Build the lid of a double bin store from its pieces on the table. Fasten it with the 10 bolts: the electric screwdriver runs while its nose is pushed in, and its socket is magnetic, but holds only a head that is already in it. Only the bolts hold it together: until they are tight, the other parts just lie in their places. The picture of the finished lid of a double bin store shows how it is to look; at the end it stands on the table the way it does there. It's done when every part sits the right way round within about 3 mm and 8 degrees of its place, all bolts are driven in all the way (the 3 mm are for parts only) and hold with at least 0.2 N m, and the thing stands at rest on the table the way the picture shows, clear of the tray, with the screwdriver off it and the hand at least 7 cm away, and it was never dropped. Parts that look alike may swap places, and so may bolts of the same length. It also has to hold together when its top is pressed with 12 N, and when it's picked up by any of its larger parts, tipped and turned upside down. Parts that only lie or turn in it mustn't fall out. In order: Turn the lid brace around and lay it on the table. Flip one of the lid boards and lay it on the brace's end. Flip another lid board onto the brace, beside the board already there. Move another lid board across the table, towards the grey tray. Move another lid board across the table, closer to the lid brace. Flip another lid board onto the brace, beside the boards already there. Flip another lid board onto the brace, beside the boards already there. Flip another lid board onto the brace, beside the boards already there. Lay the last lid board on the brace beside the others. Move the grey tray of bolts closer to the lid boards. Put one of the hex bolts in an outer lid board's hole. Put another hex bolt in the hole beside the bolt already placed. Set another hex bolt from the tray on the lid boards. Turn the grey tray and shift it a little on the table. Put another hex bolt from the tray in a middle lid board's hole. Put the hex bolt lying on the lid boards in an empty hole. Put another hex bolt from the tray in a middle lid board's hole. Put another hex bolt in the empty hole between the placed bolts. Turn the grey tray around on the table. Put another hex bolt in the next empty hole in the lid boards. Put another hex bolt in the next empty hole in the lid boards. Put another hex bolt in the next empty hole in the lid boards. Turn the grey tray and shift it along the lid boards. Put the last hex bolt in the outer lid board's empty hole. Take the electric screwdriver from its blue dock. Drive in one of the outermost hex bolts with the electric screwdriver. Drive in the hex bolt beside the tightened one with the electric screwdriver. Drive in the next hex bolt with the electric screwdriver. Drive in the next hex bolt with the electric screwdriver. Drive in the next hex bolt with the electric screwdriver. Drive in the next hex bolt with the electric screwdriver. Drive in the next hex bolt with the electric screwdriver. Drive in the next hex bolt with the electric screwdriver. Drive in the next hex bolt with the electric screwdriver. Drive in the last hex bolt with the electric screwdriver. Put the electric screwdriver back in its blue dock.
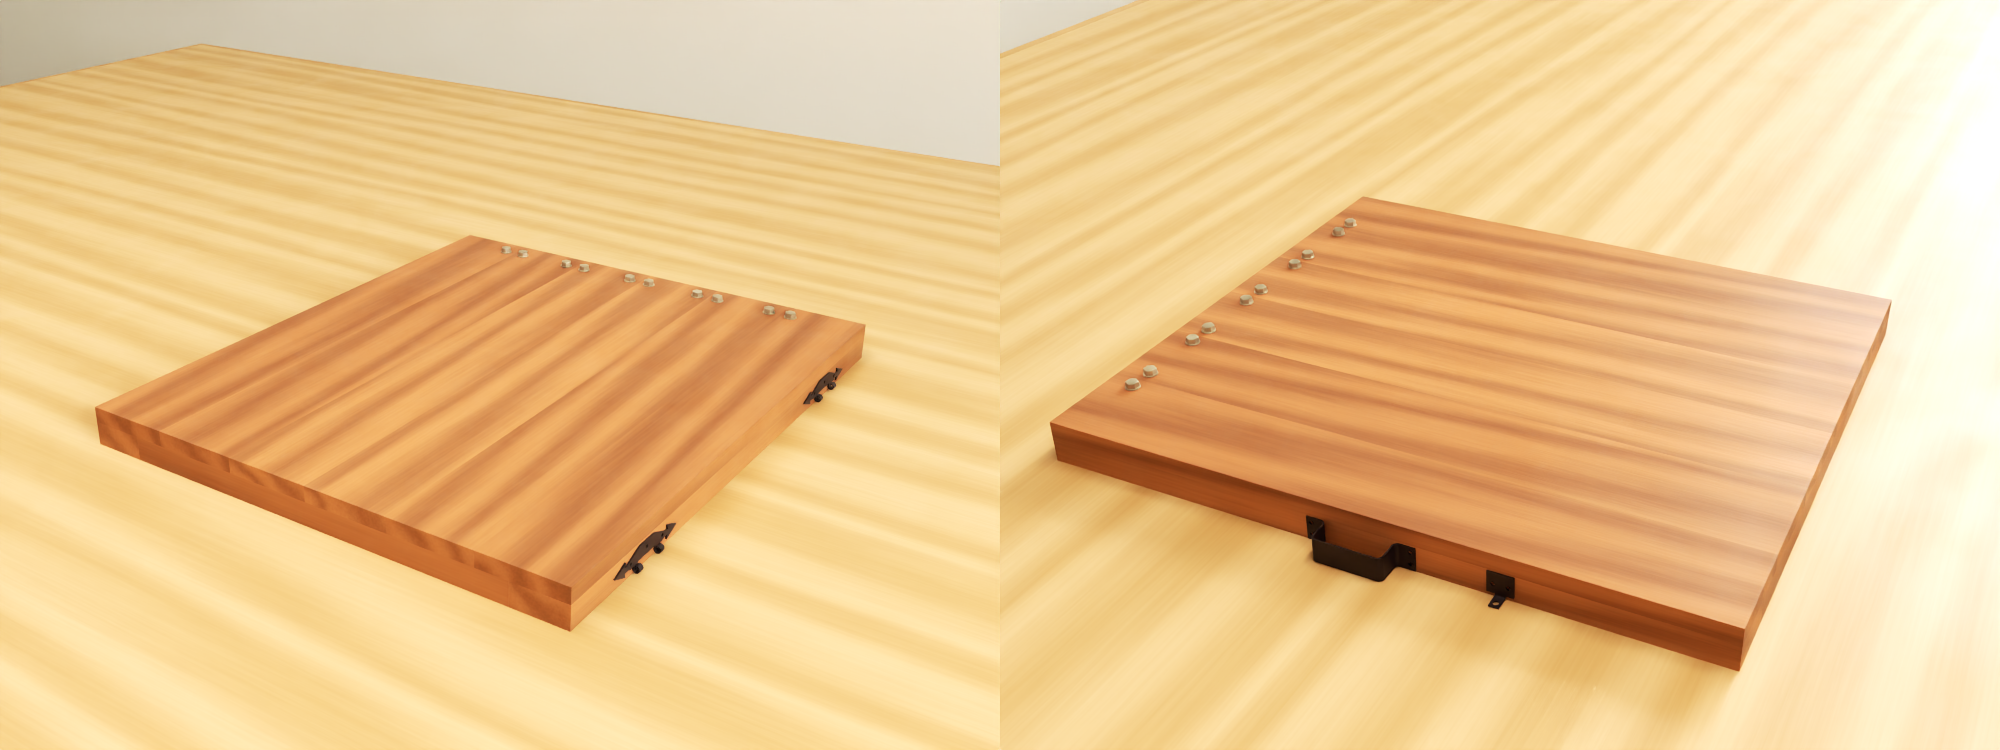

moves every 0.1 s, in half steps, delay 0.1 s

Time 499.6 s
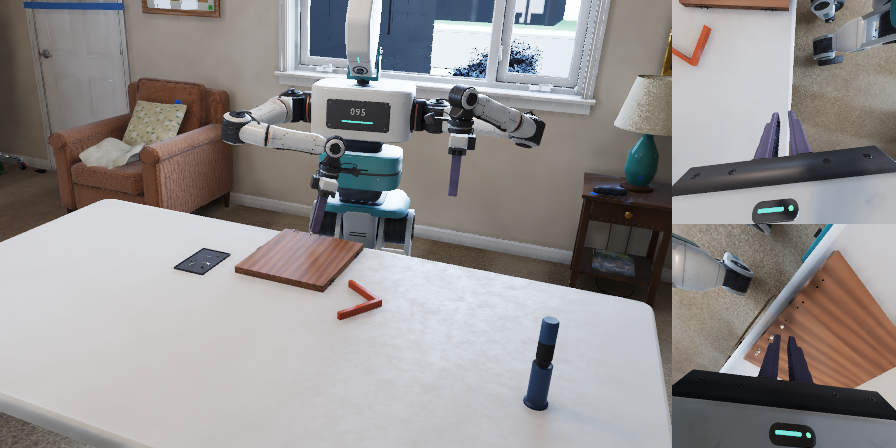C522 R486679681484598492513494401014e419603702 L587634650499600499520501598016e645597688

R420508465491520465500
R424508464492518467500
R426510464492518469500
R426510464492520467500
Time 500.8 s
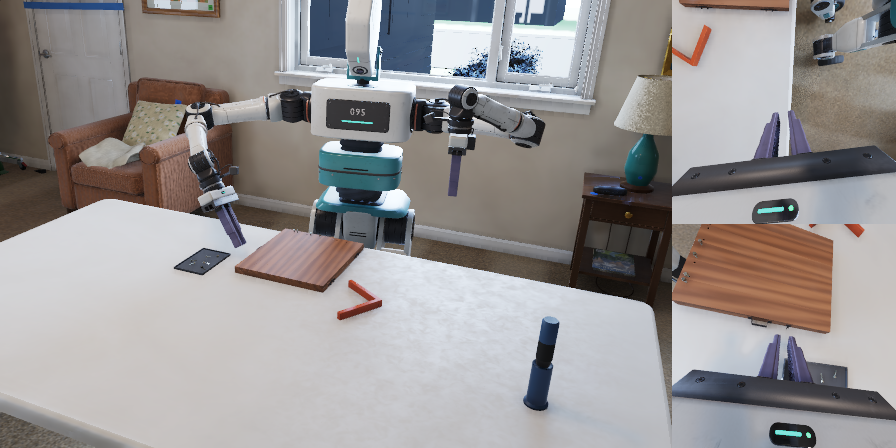C522 R432682655549580466459487410014e391609750 L587634650500600499520501598016e645597688

R416504455491520465500
R418502457492520467500
R423500462492518471500
R428498465493516473500
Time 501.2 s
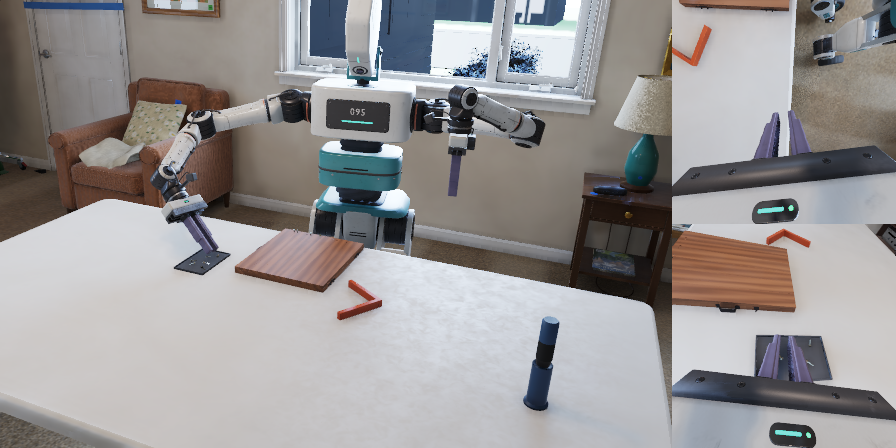C522 R416682647561564454445493417014e393614746 L587634650500600499520501598016e645597688

R443500470494514479500
R463502479495510487500
R482502489499506494500
hold
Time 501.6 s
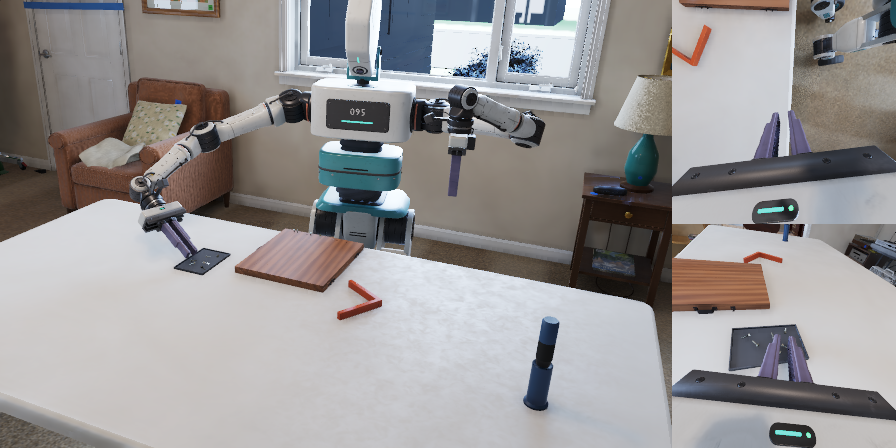C522 R404682641566551445437499423014e398622736 L587634650500600499520501598016e645597688

hold
R500500500500500500500
hold
hold
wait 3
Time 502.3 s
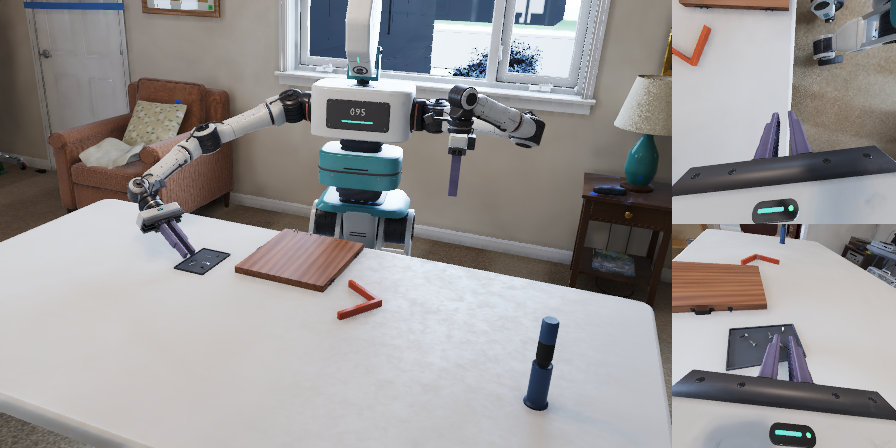C522 R403682640566551445436500423014e398622735 L587634650500600499520501598016e645597688

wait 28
R502500498
R509502494
R520502486e500494498
R534504477
R539504472
